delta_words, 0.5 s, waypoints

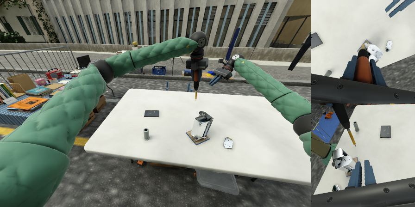R 404 308 702, -68 70 -20, -28 0 96, 8. L 255 241 625, 21 97 7, 76 -12 -64, 29. Base. Camera 678, 0 56 83, 100 0 0

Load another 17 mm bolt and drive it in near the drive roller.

R right 33 near 9 tipaway 0 open 1 L right 78 down 19 near 38 tipnear 6 ccw 17 tipleft 11 close 29 B500500500
